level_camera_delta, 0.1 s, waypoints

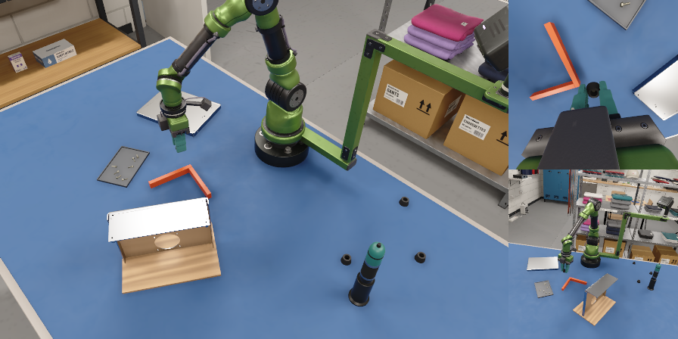R -212 834 895, -1 100 2, -42 -3 91, 24. Camera 913, 0 72 69, 100 -1 0

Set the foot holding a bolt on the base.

R436506579500495500476
